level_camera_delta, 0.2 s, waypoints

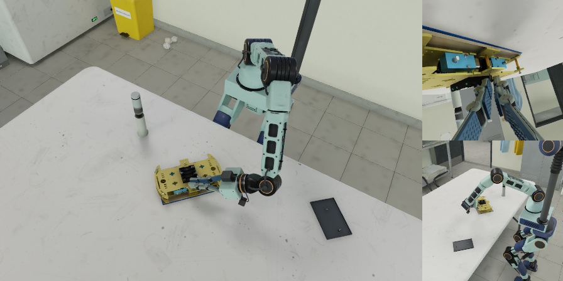R -25 1000 619, -86 44 26, -29 0 -96, 6. Base. Camera 1830, 3 77 63, 100 -3 0

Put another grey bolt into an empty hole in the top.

R500502500500500500499 B500500500
